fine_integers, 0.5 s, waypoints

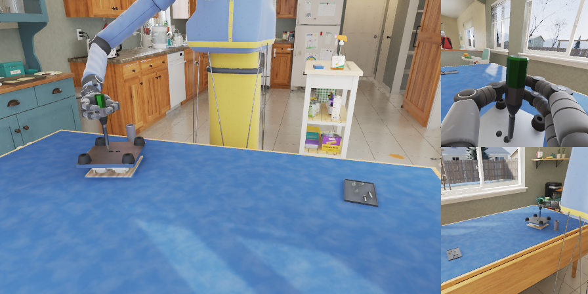R 785 -270 219, 70 71 -4, 71 -70 2, 18, tips 0 -21 175, 15 19 176, -15 19 176. Base. Camera 1712 441 522, -89 -26 -38, -28 96 0
78499,-26977,21931,-17995,-7672,-17336,1757,0,-2063,17478,1517,1940,17617,-1517,1948,17634,0,0,0

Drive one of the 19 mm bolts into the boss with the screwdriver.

78441,-26055,21586,-18002,-7679,-17331,315,0,457,16368,1517,32,16907,-1517,-146,16738,-1,-2,0
